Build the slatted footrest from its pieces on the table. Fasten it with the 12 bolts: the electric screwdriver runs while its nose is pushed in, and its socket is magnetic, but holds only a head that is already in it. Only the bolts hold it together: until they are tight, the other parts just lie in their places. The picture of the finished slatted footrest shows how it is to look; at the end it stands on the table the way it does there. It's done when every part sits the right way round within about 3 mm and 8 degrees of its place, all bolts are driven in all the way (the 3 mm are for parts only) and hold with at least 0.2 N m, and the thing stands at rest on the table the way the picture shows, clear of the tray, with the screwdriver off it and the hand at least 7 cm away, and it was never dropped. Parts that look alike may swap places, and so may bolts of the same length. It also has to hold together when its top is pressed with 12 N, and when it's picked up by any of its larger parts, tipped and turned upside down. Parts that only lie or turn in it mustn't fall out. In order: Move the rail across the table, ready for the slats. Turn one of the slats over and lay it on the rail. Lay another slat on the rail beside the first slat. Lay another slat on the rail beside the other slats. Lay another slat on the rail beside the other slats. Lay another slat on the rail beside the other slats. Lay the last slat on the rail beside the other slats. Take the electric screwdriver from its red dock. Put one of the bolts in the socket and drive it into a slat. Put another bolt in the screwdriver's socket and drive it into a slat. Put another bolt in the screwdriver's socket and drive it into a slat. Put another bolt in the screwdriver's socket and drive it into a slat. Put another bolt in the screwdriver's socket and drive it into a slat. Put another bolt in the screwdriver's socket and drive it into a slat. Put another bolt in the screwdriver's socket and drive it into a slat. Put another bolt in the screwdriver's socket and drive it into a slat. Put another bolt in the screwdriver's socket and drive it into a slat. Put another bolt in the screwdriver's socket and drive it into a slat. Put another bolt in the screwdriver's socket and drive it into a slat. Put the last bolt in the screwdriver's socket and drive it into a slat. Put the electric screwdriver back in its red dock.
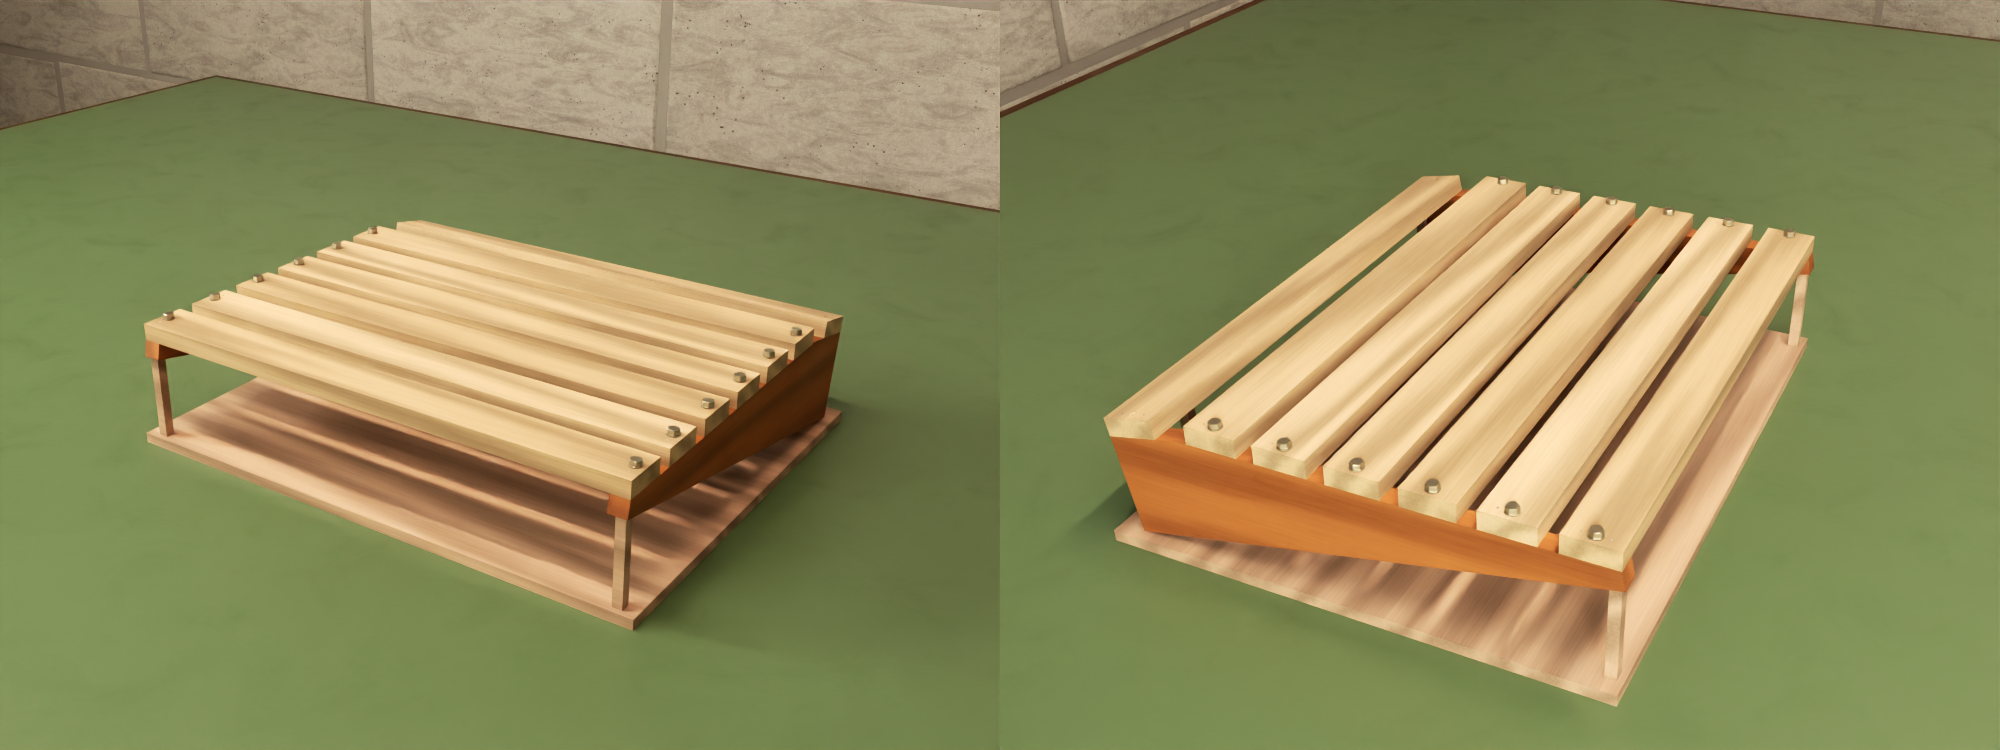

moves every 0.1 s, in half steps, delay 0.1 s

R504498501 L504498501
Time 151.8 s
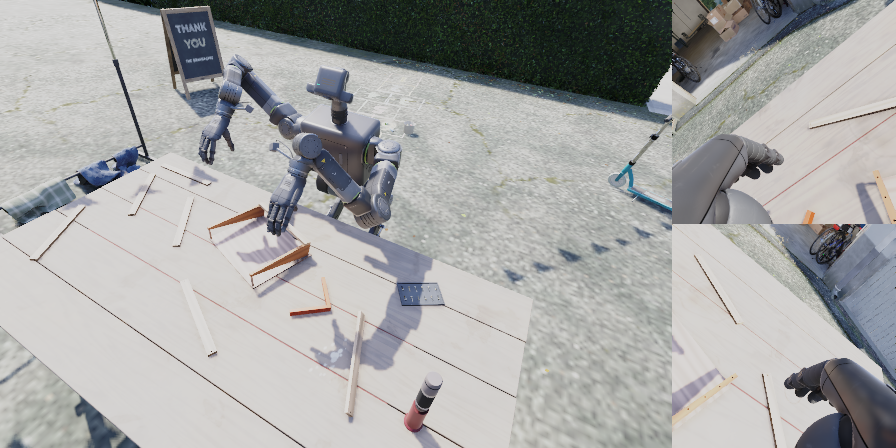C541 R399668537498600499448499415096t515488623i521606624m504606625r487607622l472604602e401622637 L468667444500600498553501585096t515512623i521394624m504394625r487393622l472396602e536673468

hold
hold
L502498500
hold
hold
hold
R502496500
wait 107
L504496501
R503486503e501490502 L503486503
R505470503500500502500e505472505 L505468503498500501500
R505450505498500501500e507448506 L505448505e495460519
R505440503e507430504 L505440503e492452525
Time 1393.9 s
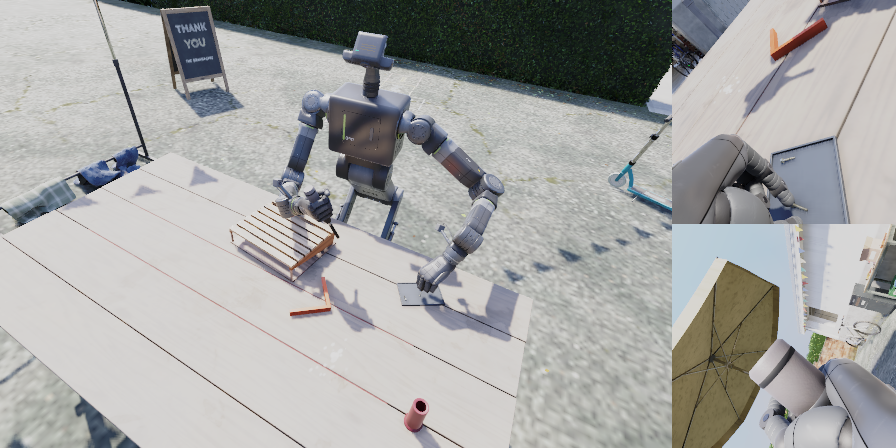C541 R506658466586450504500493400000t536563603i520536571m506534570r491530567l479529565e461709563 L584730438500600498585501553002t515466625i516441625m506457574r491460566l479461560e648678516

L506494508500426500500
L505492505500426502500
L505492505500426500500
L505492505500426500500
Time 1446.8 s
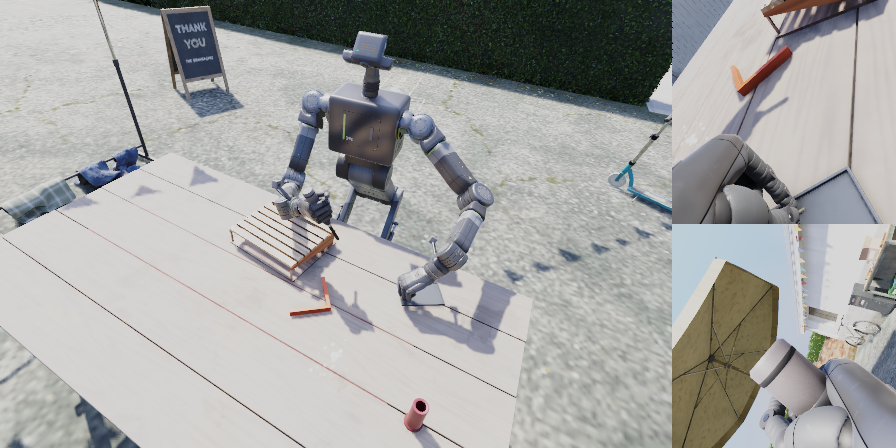C541 R506658464586450504501494400000t535563603i520536570m506534570r491530566l479529565e463708561 L567734433499600499600501509000t514457624i516447625m506455563r490458556l478458551e631679500

L501500502498504500500r500499499
L501500502500508500500
L503502503500514500500
L506500501500522500500i502509497
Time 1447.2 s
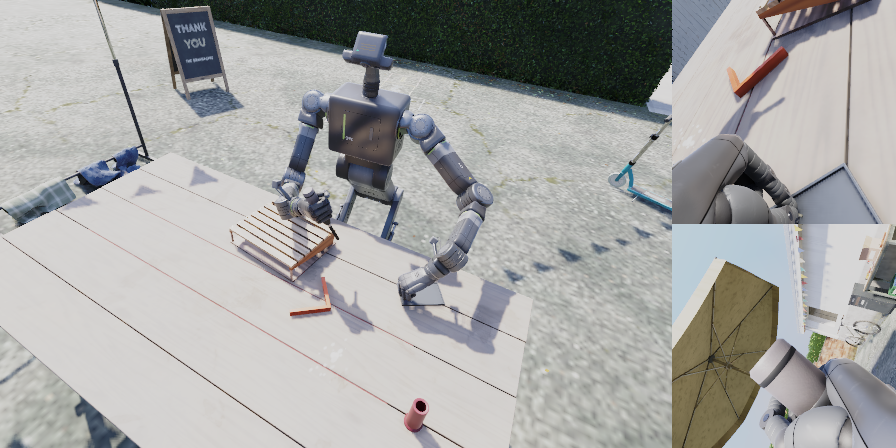C541 R506658464586450504501494400000t535563603i520536570m506534570r491530566l479529565e463708561 L567735433499600499600501504000t514456624i517449625m506455563r490457556l478458551e630680499

L510500502500530500500i502509496
L512502503500536500500
Rm500510490 L514502503500538500500
L512500503500540500500
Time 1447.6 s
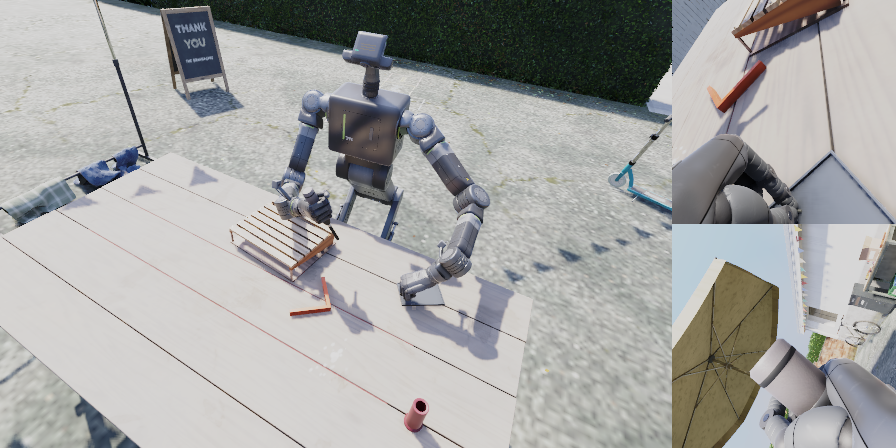C541 R506658464586450504501494400000t535563603i520536570m506534570r491530566l479529565e463708561 L569735433498600499598502481000t514455624i518449625m506455563r490457556l478458551e625680496

Ri501510486 L513500505500538498500t502492497i500508497
L511500505500534498500t502495498i500505498m500500501r500500501l500501501
Rm500509489 L510500502500526498500m500500503r500500502l501501502
Rr499513487 L506502501500520500500m500501503r500501503
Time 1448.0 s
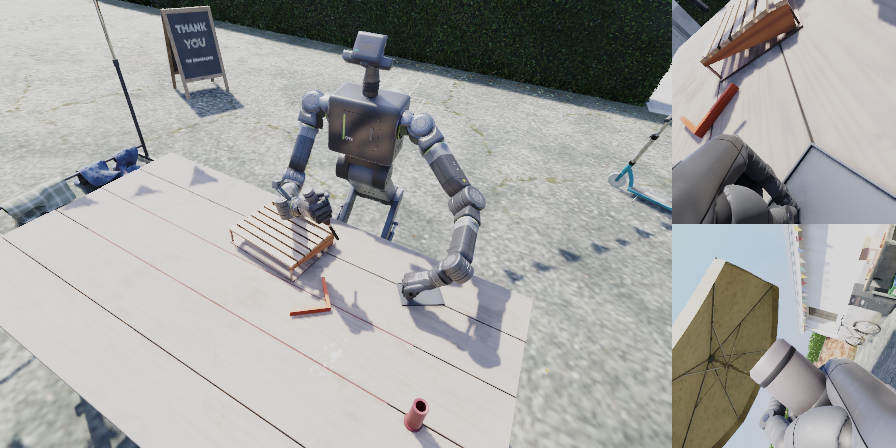C541 R506658464586450504501494400000t535563603i520536570m506535570r491530566l479529565e463708561 L571735434498600500591502459000t514456624i517449625m506455564r490458557l478459552e620678492

L503500503500512500500m500501503l501501502
hold
Rr499513486 Lt502494498i501506498r500500501
Lt502492498i501507498
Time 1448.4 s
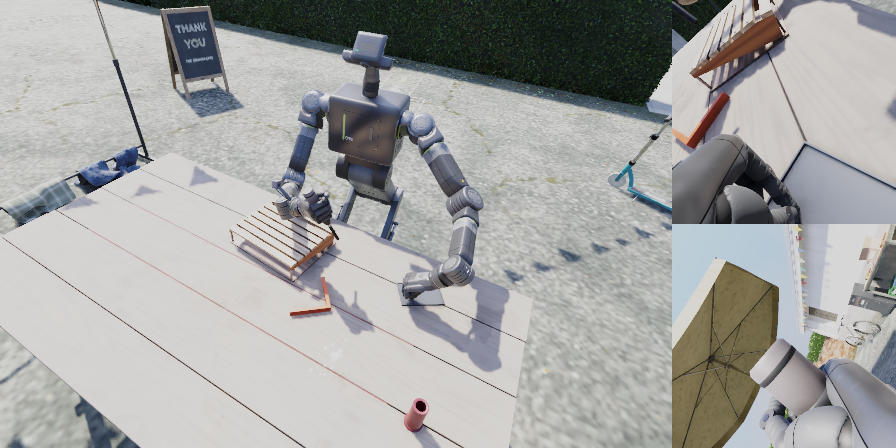C541 R506658464586450504501494400000t535563603i520536570m506535570r491530567l479529565e463708561 L572735434498600500589502455000t514456624i517449625m506456567r490458559l479460553e619678491

Lt502491497i501508497m500499499r500499499l500499499
Lt502490497i502509497m500499498r500499498e486526507
Rl500510482 Lt502490496l500499498
Rr498513486 L499502504m500500498r499499498
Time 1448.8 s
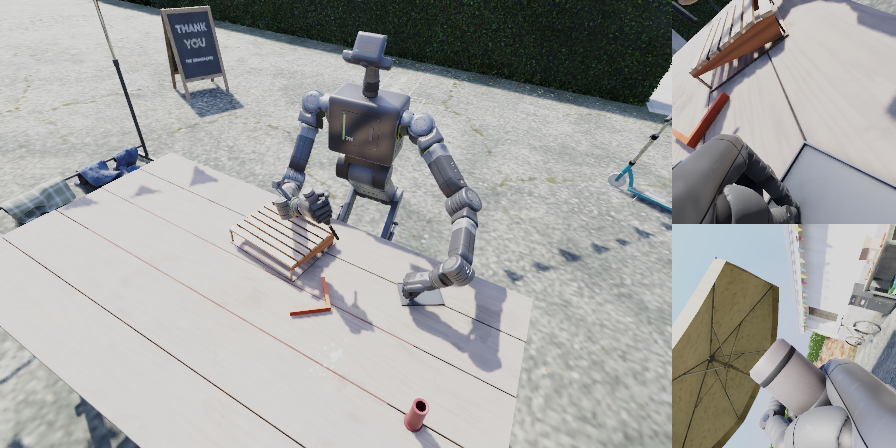C541 R506658464586450504501494400000t535563603i520536570m506535570r492530567l479529565e463709561 L572735434498600500589502455000t514456624i518450625m506455565r490457558l479459552e617681492

L501502504499500498500t502494498i500505498
L501502504m500500501r500500501l500500501
Lr500501502l500501502
Lm500500502
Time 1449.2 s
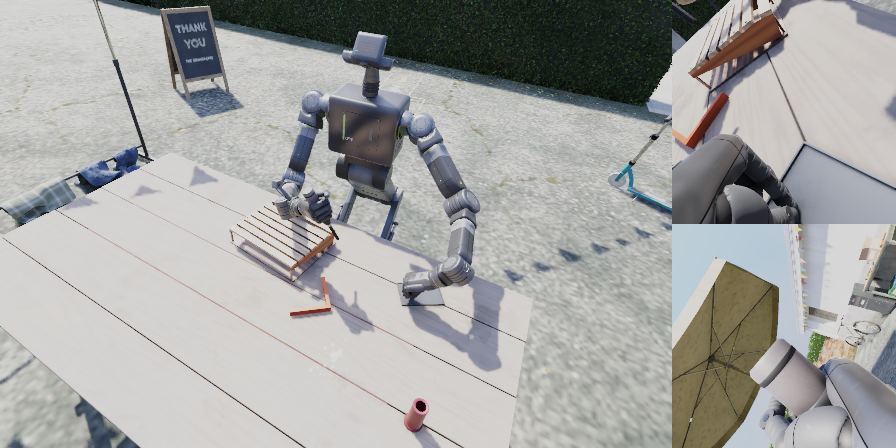C541 R506658464586450504501494400000t535563603i520536570m506535570r491530567l479529565e463708561 L572735434498600499589501454000t514456624i517449625m506455565r490457557l478459552e618681492

Rm500509488 Lt502492497i501506497
Lt502491497i501507497m500500499r500500499l501500499
Lt502490497i501509497
Ri502510486 Lt502493498i501506498m500500498r500499498l500499499
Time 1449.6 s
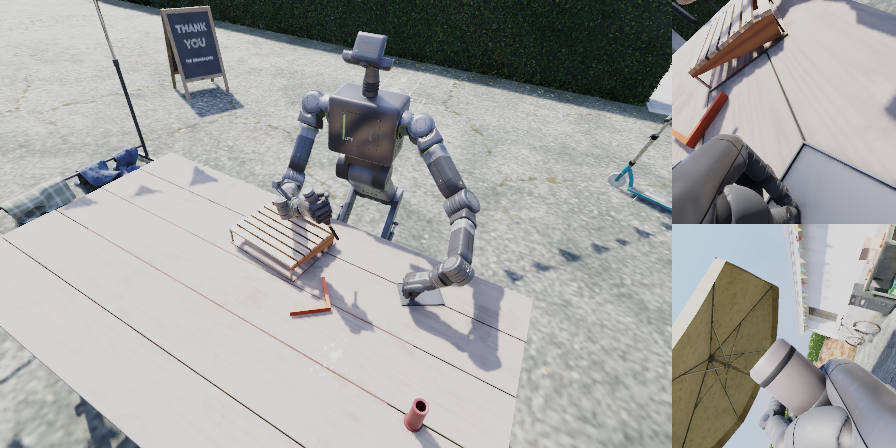C541 R506658464586450504501494400000t535563603i520536570m506534570r491530567l479529565e463708561 L572735434498600499589501454000t514456624i517449625m506455565r490458558l479459553e618681492

Lt502494498i501505498m500501500r500499500
Lm500500501r500500501l500500501
Rm499509488 L500500502m500500502
Rr498513485 L500498502t502498499i500501500m500500502r500502503l501501502
L500492502t501505500i499495500m500499504r500501504l501501504
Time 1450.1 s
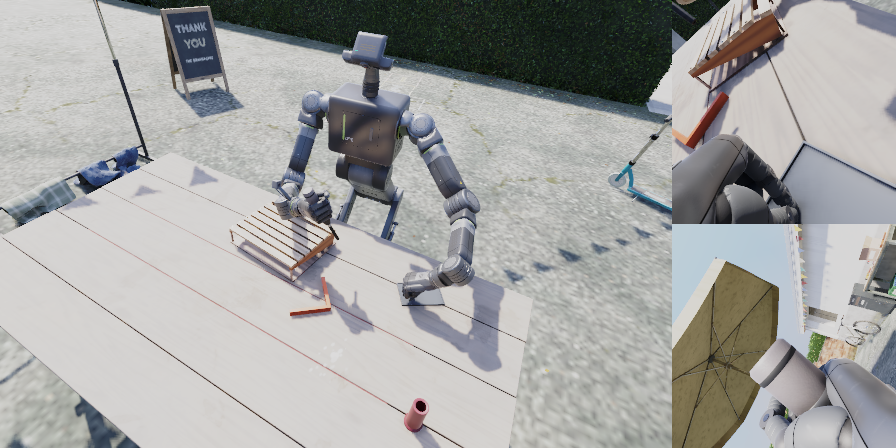C541 R506658464586450504501494400000t535563603i520536570m505534570r491530566l479529565e463708561 L572735434498600500589501454000t514456624i517449625m506456566r490458559l478459553e618681492

L499486504500494500500t502509501i499492501m500500506r500500504l500501503
L501482504500486500500t501508501m500500506r500500504
L501480504500472500500m500500502r500500502l500500502
L503480503500456500500m500500502r500500502
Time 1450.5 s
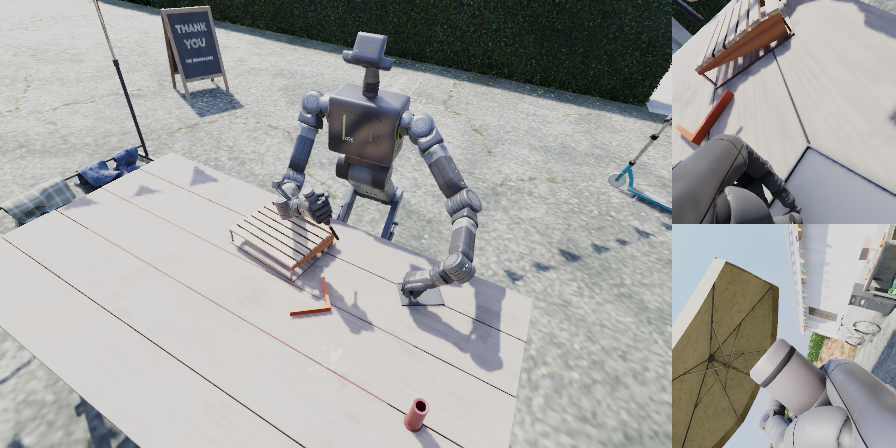C541 R506658464586450504501494400000t535563603i520536570m505534570r491530566l479529565e463708561 L572732434498600500593501463001t515465625i516442626m506456572r490459564l478460557e621681494

L505486505500442500500r500500502
L507492506500432500500l500500502
Ri501510486 L505494505498428500500m500501501r500501501
Rm500509489 L505494505498428500500
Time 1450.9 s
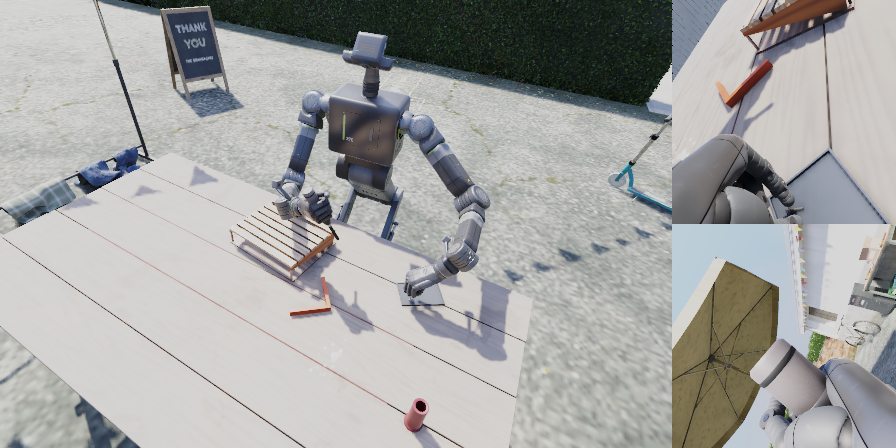C541 R506658464586450504501494400000t535563603i520536570m505534570r491530566l479529565e463708561 L573731433499600499600501500002t515465625i516441626m506456573r490459566l479460559e629682500

Rr499513486 L505492505500428500500
L505494505500426502500
L505492505500426502500
L505494505500426500500
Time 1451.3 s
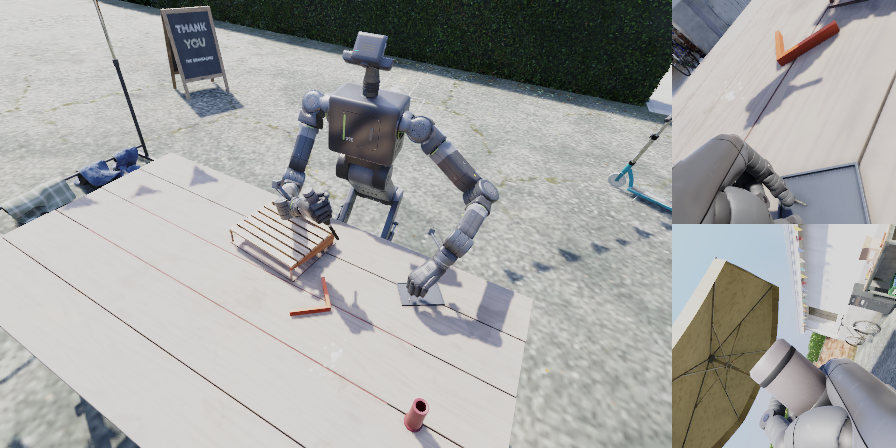C541 R506658464586450504501494400000t535563603i520536570m505534570r491530566l479529565e463708561 L575730433500600499584501554001t515465625i516441626m506456574r490460566l478460560e641680510

L505492505500426500500
L505494505500426500500
L505494505500426500500
L505494505500426500500
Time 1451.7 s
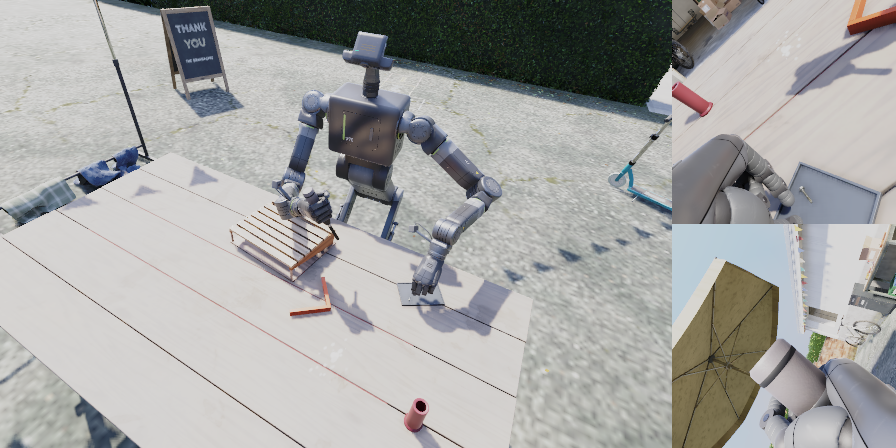C541 R506658464586450504501494400000t535563603i520536570m505534570r491530566l479529565e463708561 L578729433501600499548501588001t515465625i516441626m506456574r490460566l478460560e643682513

L505494505500426500500
L505494505500426500500
L505492505500426498500
L507492506500426498500
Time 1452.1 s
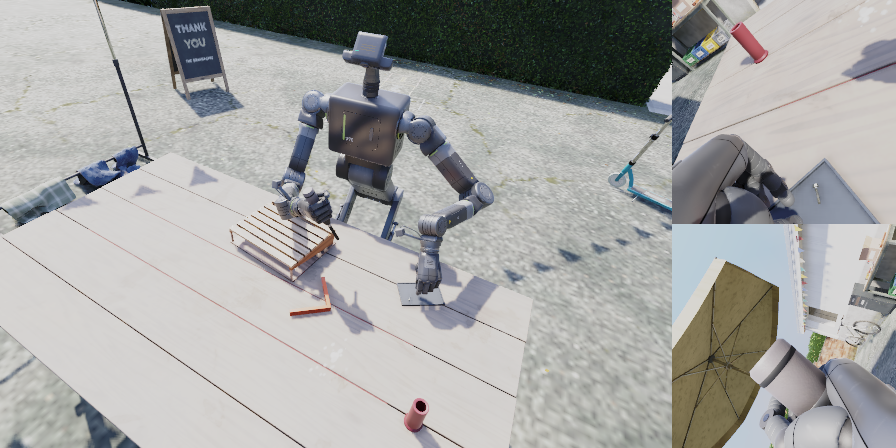C541 R506658464586450504501494400000t535563603i520536570m505534570r491530566l479529565e463708561 L580728434501600499498501600001t515465625i516441626m506456574r490460566l478460560e637690513

L507494506500426498500
L507496506500426498500
L505494505500436498500
L503494505502446499500
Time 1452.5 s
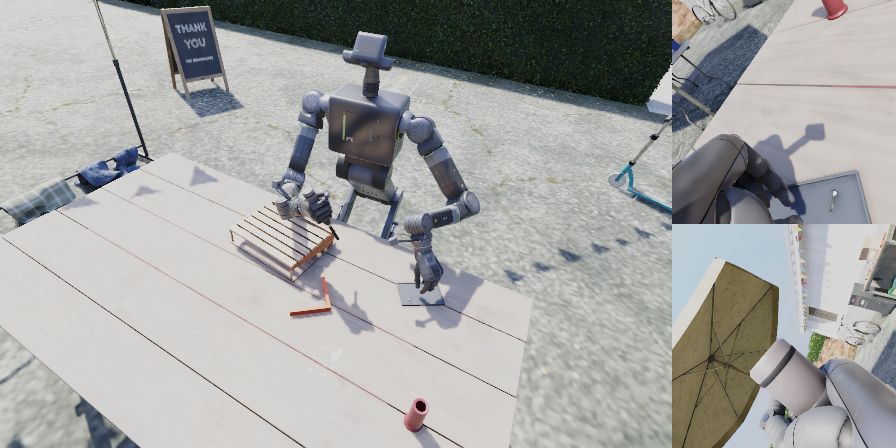C541 R506658464586450504501494400000t535563603i520536570m505534570r491530566l479529565e463708561 L582728435501600499456501590001t515465625i516441626m506456574r490460566l478460560e628695511

L501496504502460499500
Ri502510486 L499498504500472498500
L499498504
Rl499510482 L499496504500496500500
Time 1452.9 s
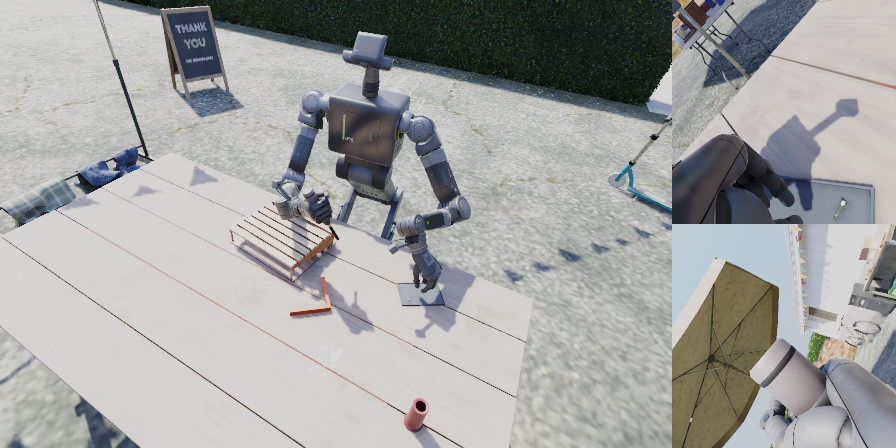C541 R506658464586450504501494400000t535563603i520536570m505534570r491530566l479529565e463708561 L583727436502600500435501576001t515465625i516441626m506456574r490460566l478460560e619699508

hold
hold
hold
L500498502
Rm500509489
Rl500510482
Rr498513485
hold
Ri501510486
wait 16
Lt500502500i499496501
Lt499513502i498484502
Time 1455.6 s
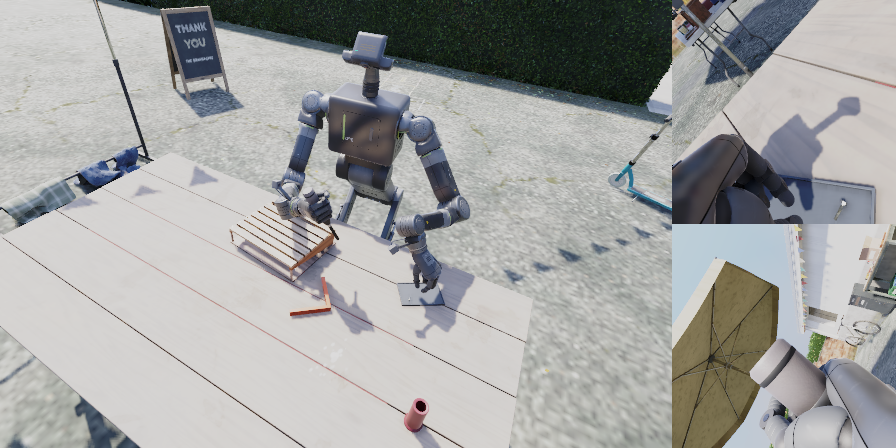C541 R506658464586450504501494400000t535563603i520536570m506534570r491530566l479529565e463708561 L583727436502600500435501576001t515465625i516441626m506456574r490460566l478460560e619699508

Ri502510486r499513486 Lt500529502i499468502
Lt500540499i499461498
Lt501535496i501469495
hold
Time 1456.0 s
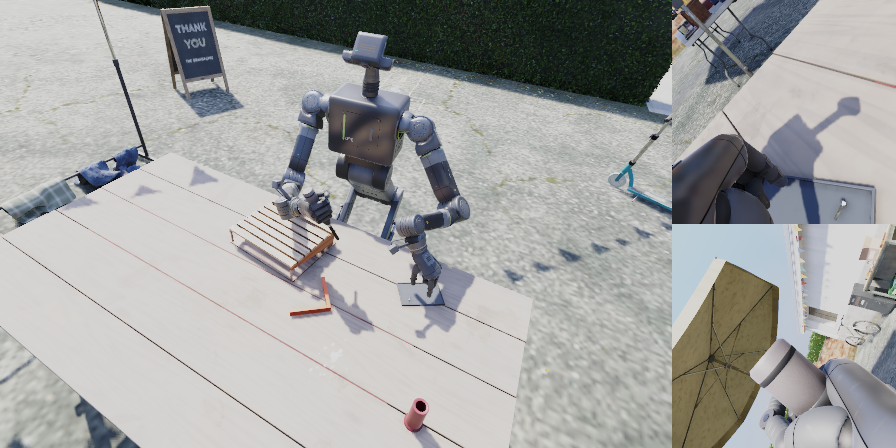C541 R506658464586450504501494400000t535563603i520536570m506534570r491530566l479529565e463708561 L583727436502600500435501576052t515498627i514405627m506456574r490460566l478460560e619699508

hold
Rr498513486
hold
Lt500491501i500503500
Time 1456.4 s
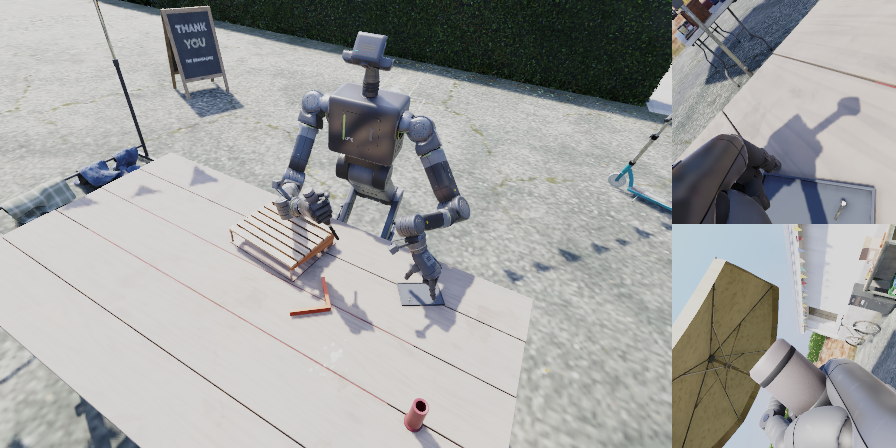C541 R506658464586450504501494400000t535563603i520536570m506534570r491530566l479529565e463708561 L583727436502600500435501576069t515512623i515399625m506456574r490460566l478460560e619699508

Lt500485501i500508500
Ri501510486 Lt500485499i500510500
Lt500487493
Lt500487485i500508491
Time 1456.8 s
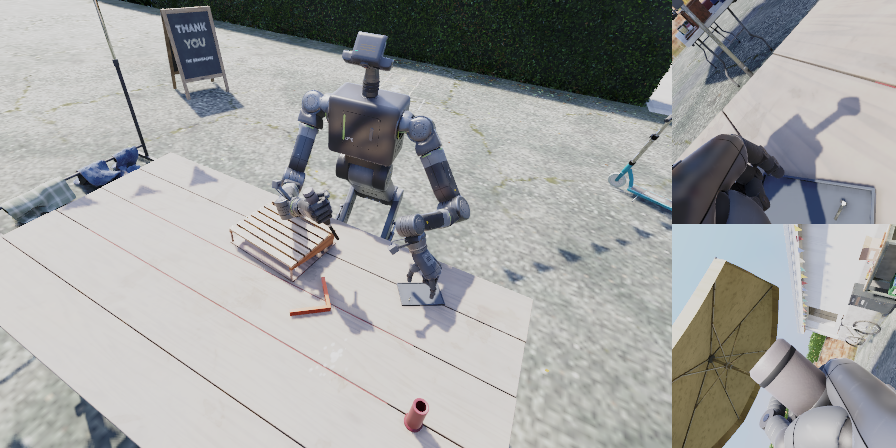C541 R506658464586450504501494400000t535563603i520536570m506534570r491530566l479529565e463708561 L583727436502600500435501576047t516495622i515410626m506456574r490460566l478460560e619699508

Lt500489485i500511484
Lt501491489i501510483
Lt501489495i501509489
Lt501486498i501510496
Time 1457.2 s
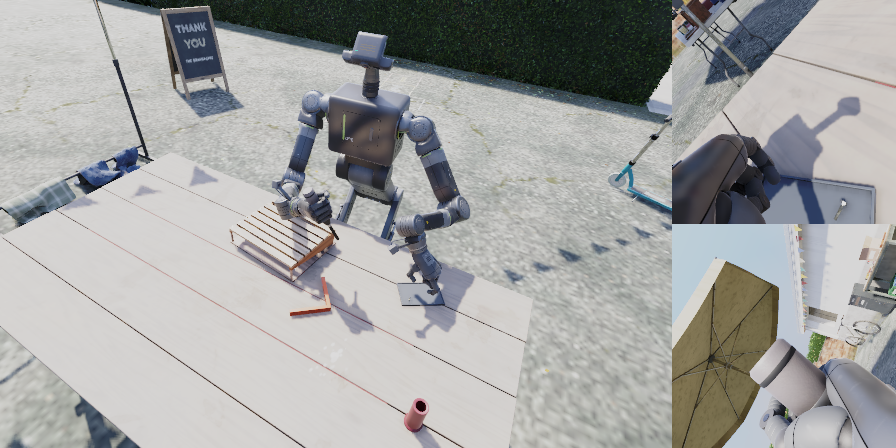C541 R506658464586450504501494400000t535563603i520536570m506534570r491530566l479529565e463708561 L583727436502600500435501576026t516481607i516423608m506456574r490460566l478460560e619699508

Lt501488499i501511499
Lt501493500i501512501
Li501505500
Li500505500
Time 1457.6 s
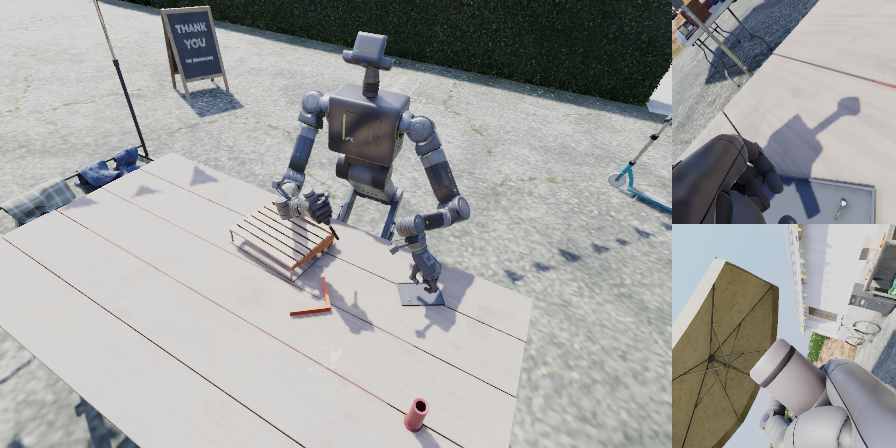C541 R506658464586450504501494400000t535563603i520536570m506534570r491530566l479529565e463708561 L583727436502600500435501576009t517470606i517435608m506457574r490460566l478460560e619699508

Lt499506499i500502499
Lt500502498i501506498m500500498r500500498l501500498
Lt500498498i501507497m500500497r500500497
Li501506498m500500497r500500497l501500497
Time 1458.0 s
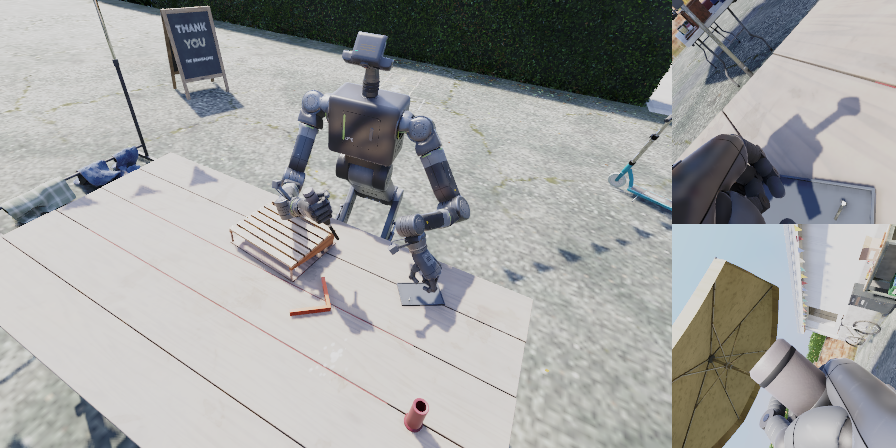C541 R506658464586450504501494400000t535563603i520536570m506534570r491530566l479529565e463708561 L583727436502600500435501576008t517471605i518441606m506457572r490460564l479460558e619699508

Lt500496499m500500497r500500497
Lt500502502i499495503m500500499r500500499l500501500
Lt500500502m500500502r500500502l500500502
Li499495502m500500505r500500502l500500502
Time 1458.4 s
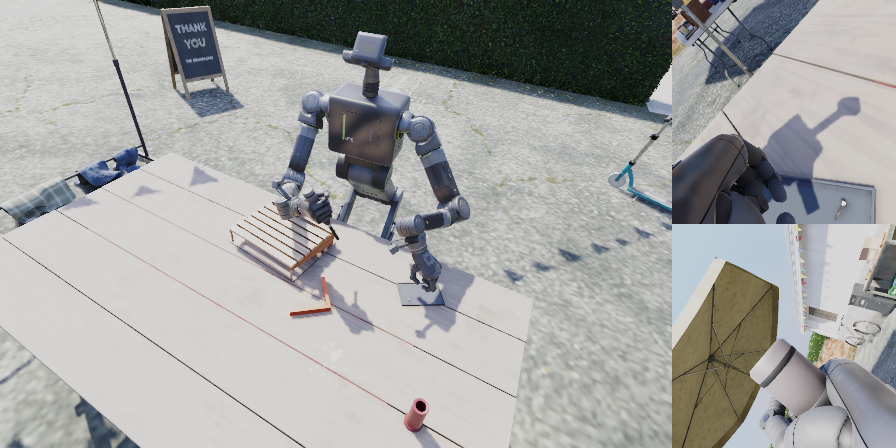C541 R506658464586450504501494400000t535563603i520536570m506534570r491530566l479529565e463708561 L583727436502600500435501576005t517469605i518441607m507457570r490460562l479461557e619699508

Lm500500503r500500502l500500502
Ri502510486 Lm500500502r500500502
Rm499509489
hold
hold
Rr499513486
hold
Rm500509489
hold
hold
hold
Ri501510486
hold
hold
Rr498513486
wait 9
L498498501
L494502500498496500500
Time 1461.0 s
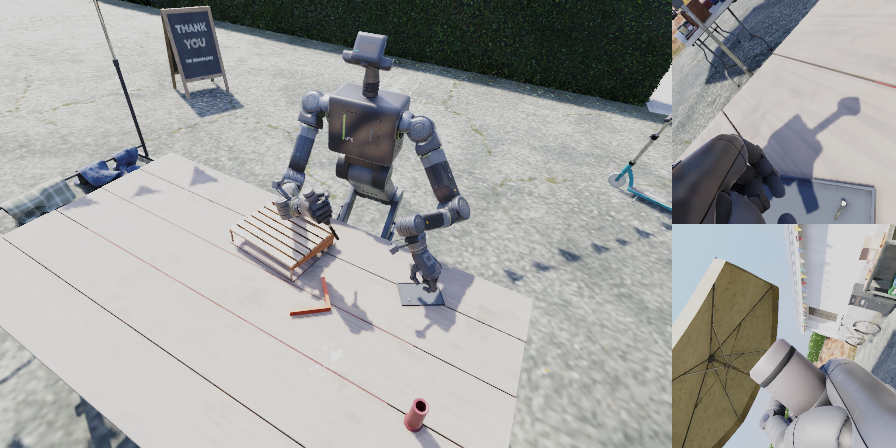C541 R506658464586450504501494400000t535563603i520536570m505534570r491530566l479529565e463708561 L583727436502600500435501576006t517468607i518438608m507457574r490460566l479461559e619699508

L488508497499490498500
L479520495497484495500
L473528493497478495500
Rm500509489 L471534493497478497500
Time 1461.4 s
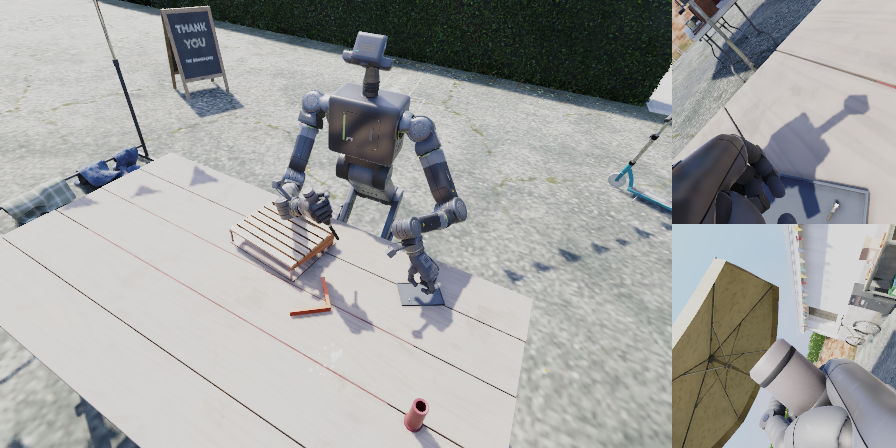C541 R506658464586450504501494400000t535563603i520536570m505534570r491530566l479529565e463708561 L581730435503600499430503571006t517468607i518438608m507457574r490460566l479461559e615700507

Ri502510486 L475534492497480497500
L483530496497486497500
L492522500
L498512501
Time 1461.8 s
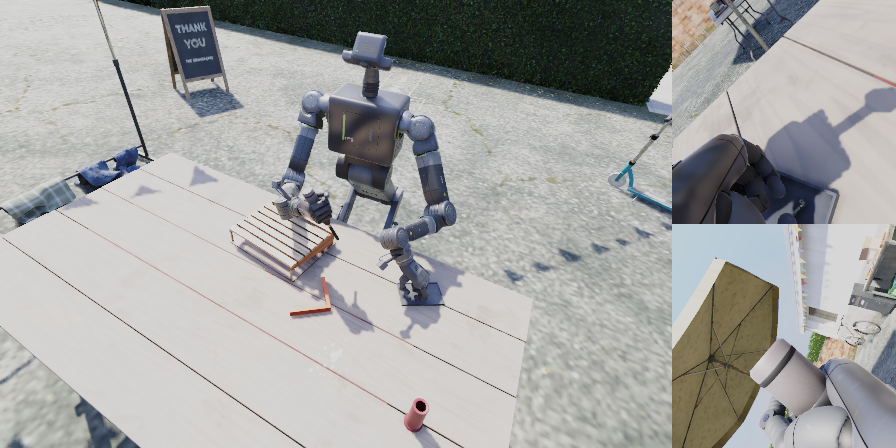C541 R506658464586450504501494400000t535563603i520536570m506534570r491530566l479529565e463708561 L576737433506600498421506561006t517468607i518438608m507457574r490460566l479461559e606703506

L499504504
L499500504
Rr499513486
hold
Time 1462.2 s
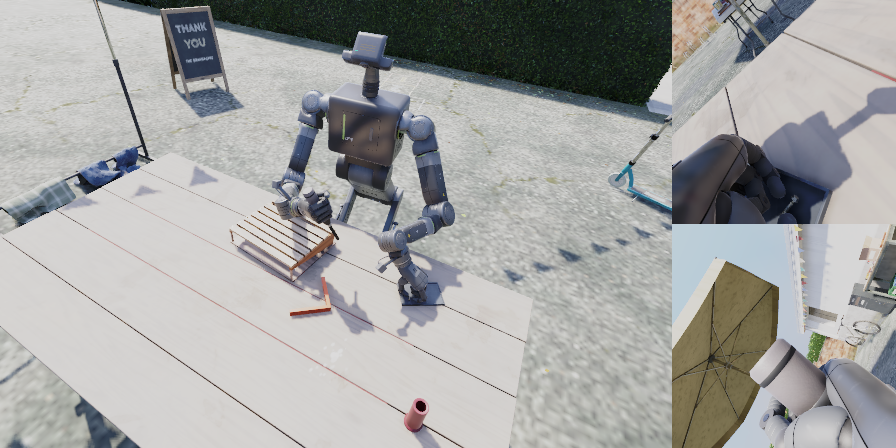C541 R506658464586450504501494400000t535563603i520536570m506534570r491530566l479529565e463708561 L576739433506600498421506561006t517468607i518438608m507457574r490460566l479461559e606704507

hold
Rl500510482
Ri501510486 L500498502
L500500502
L500502502
hold
L500500502
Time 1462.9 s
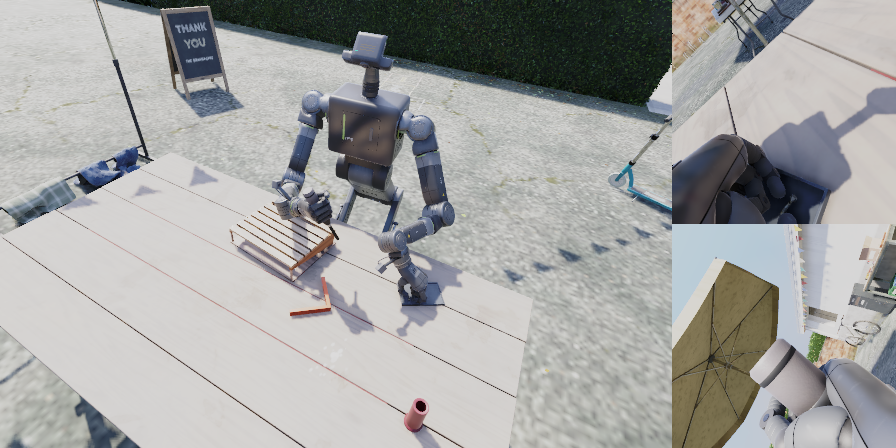C541 R506658464586450504501494400000t535563603i520536570m506534570r491530566l479529565e463708561 L576739433505600498421506561006t517468606i518438608m507457574r490460566l479461559e606704507

Rr498513486 L500502502
hold
L500504502
Lt500496500i500504500
Lt501498499i501502499
L499502504t501495498i501504498m500500498r500500498l500500498
Lt501495498i501505498m500500497r500500497
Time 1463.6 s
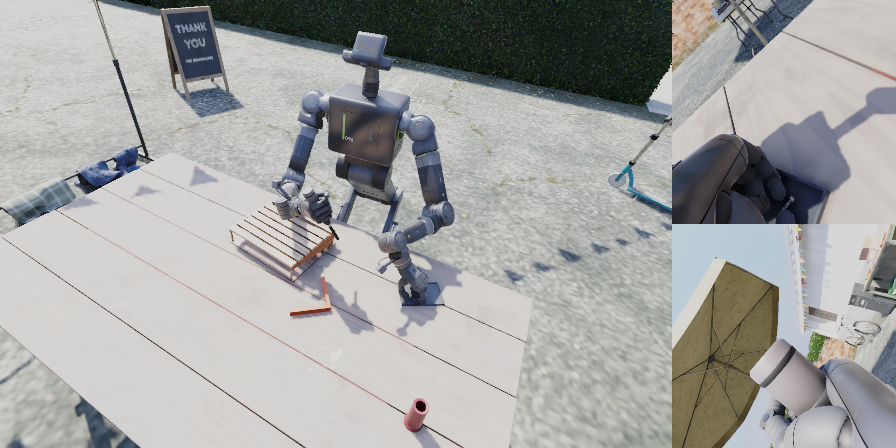C541 R506658464586450504501494400000t535563603i520536570m506534570r491530566l479529565e463708561 L576740433505600498421505561002t517465605i519440607m507457574r490460565l479461559e606704507

Lm500500497l501500497
L500500502m500500497r500500497
L500502502t500497500i500502500m500500497r500500497l501499498
Li500502500m500500497l500500498
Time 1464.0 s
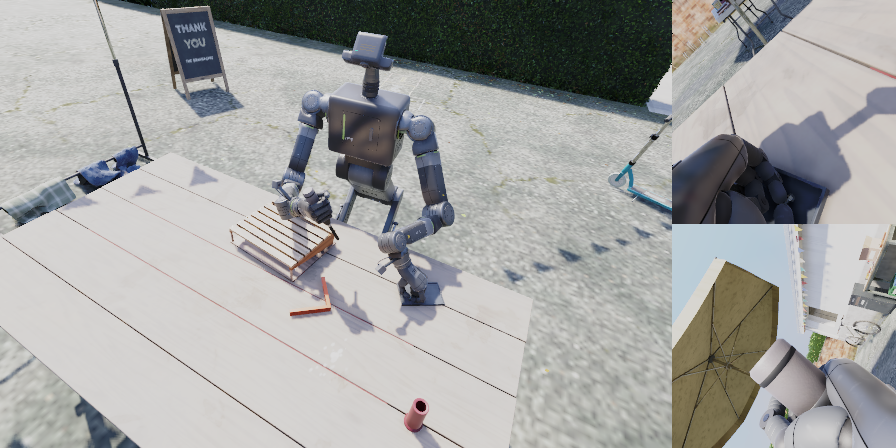C541 R506658464586450504501494400000t535563603i520536570m506534570r491530566l479529565e463708561 L576740433506600498421506561000t518461604i519445605m507457569r490460562l479461556e606704507

Lt500498500i500502500m500500497r500500497l500500498
Lt500498500i500503500m500500497l500500498
L499504504m500500497r500499497l500499498
Lt500497499m500500497l500499498
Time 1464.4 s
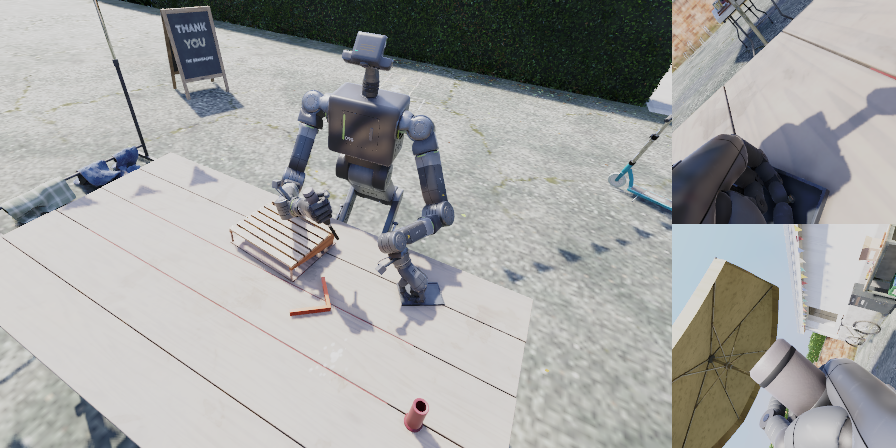C541 R506658464586450504501494400000t535563603i520536570m506534570r491530566l479529565e463708561 L576740433506600497421506561000t518460604i519446605m507457566r490460559l479460553e606704507

L499504504m500499498
L499502504i500503499r500499499l500499499
Lm500499499l500499499
Ri502510486 Lm500499499r499499499
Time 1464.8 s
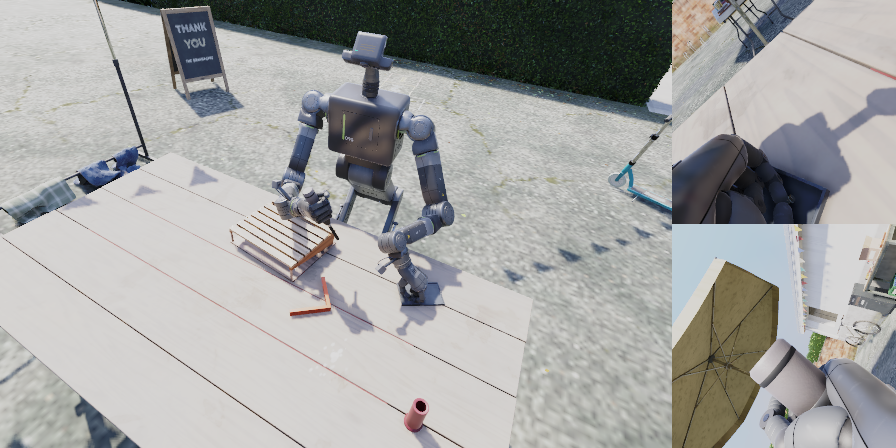C541 R506658464586450504501494400000t535563603i520536570m506534570r491530566l479529565e463708561 L576740433506600497421506561000t518460604i519446606m507455563r490458557l478459551e606704507

Lr499499499
hold
Lr500499499
Le423552551
hold
Lt501496499i501504499
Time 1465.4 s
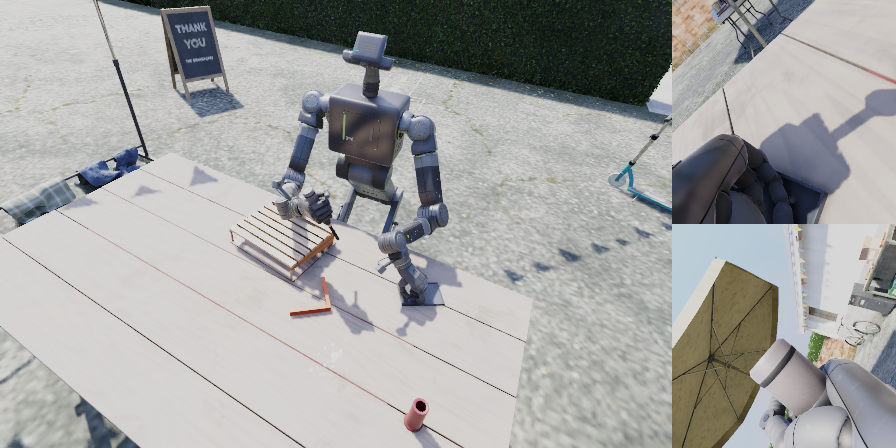C541 R506658464586450504501494400000t535563603i520536570m506534570r491530566l479529565e463708561 L576740433505600498421505561000t518460604i519446605m507455563r490457556l478459551e596710513

Lt500498500i500502501
Lt500499500m500500502r500500501l500500501
Li500501500m500501503r500501502l500501502
Ri501510486 L501500502t500498499r500501503
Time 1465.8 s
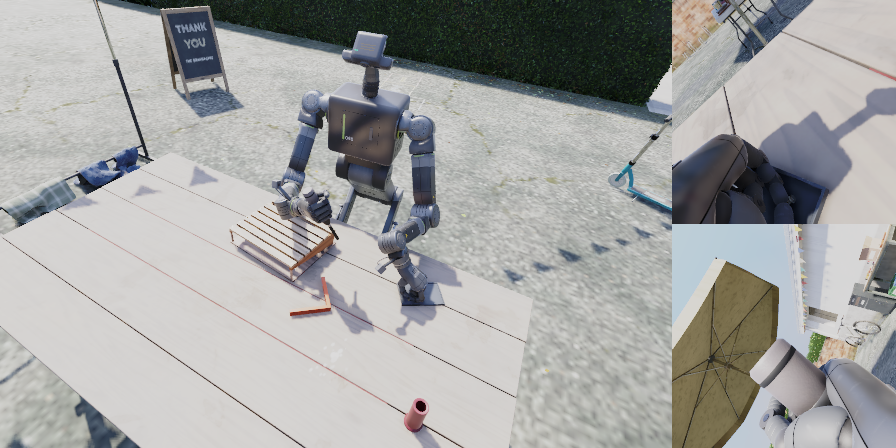C541 R506658464586450504501494400000t535563603i520536570m506534570r491530566l479529565e463708561 L576740433505600497421506561000t518460605i519447606m507455564r490458556l478459551e596711513

L501496502m500500502l501501502
L501486502
L501474502
L499460504499502504500t500497499i500502499m500500501
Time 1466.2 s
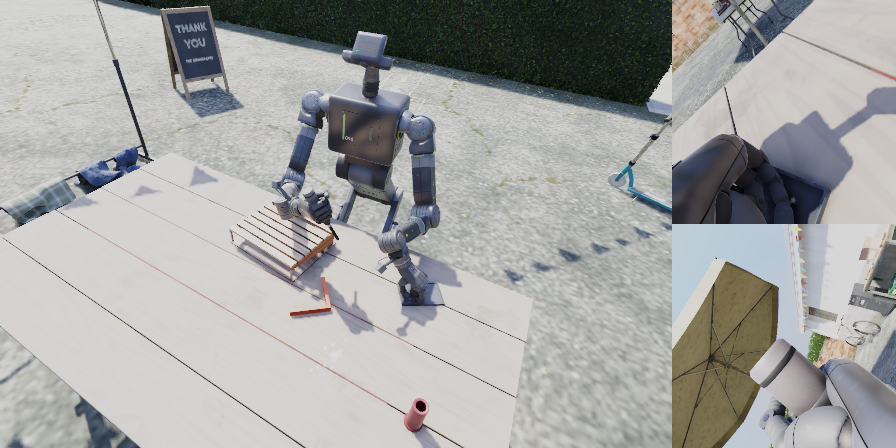C541 R506658464586450504501494400000t535563603i520536570m506534570r491530566l479529565e463708561 L576738433506600498421506561000t518460605i519446606m507456566r490458559l479460554e596710513

L494450507498506510500i500503499
Rr499513486 L489448512497512520500t500496499m500500499r500499499l500499499
L481456518499520531500t500496498i501504498m500500498r500499498
L478470523497530545500t500495497i501505497m500500497l500499498
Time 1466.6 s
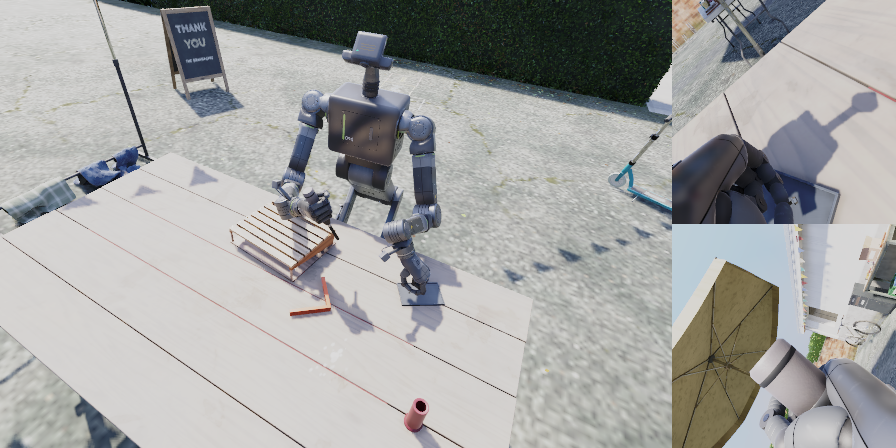C541 R506658464586450504501494400000t535563603i520536570m506534570r491530566l479529565e463708561 L574730434496600497424499565000t518459605i519446607m507456566r490458559l479459553e598710513

L475480527495536552500r500499498e536520546
L472486530494538556500m500499498
R506496501 L470488530494538558500l500500499
R513496499 L470490528494538558500
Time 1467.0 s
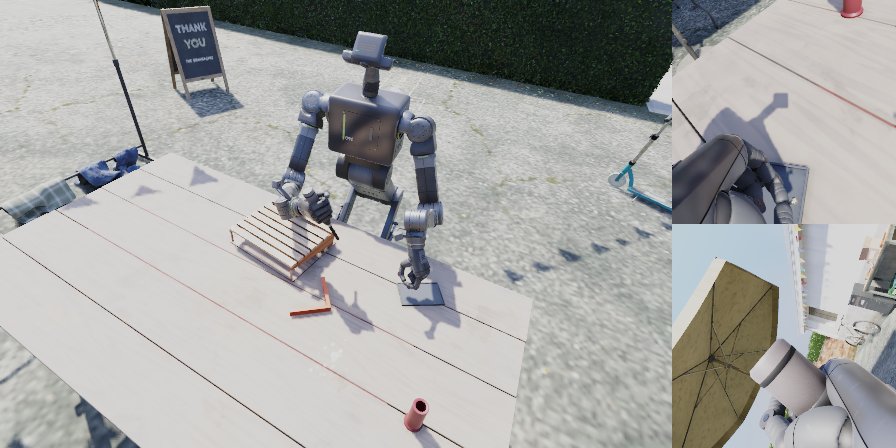C541 R506658464586450504501494400000t535563603i520536570m506534570r491530566l479529565e463708561 L566727440456590500451476583000t518459605i519446607m507455563r490457557l478459552e604715524

R524498494 L470490528494538558500
R538500489 L469490525496538559500t501495498
R549502485e523494483 L467492525496538559500r500500499
R556502483e515490481 L465492524496540559500
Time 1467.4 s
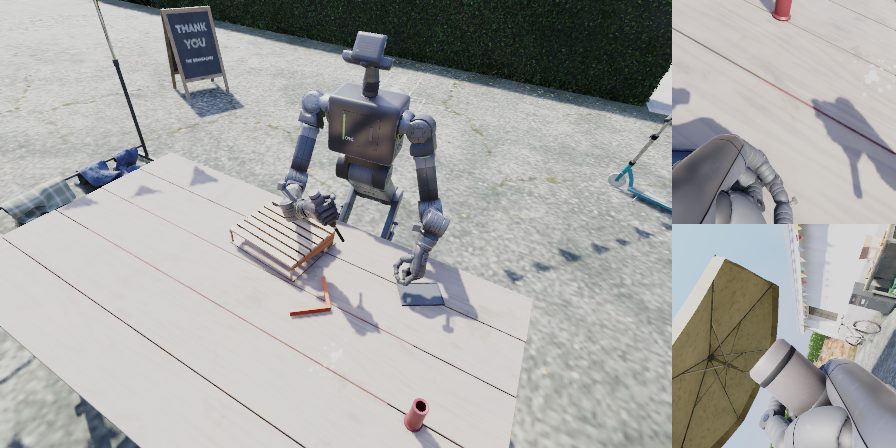C541 R513659461586450504501494400000t535563603i520536570m506534570r491530566l479529565e467708559 L558725445426566513486466593000t518459605i519446607m507455563r490457556l478459551e606717532

R556502481e506486477 L465492526493538560500
R558502482r498513486e506484475 L463492524493538560500
R558502482e509480473 L463492524494536556500
R561502480e511478472 L464486522496534550500
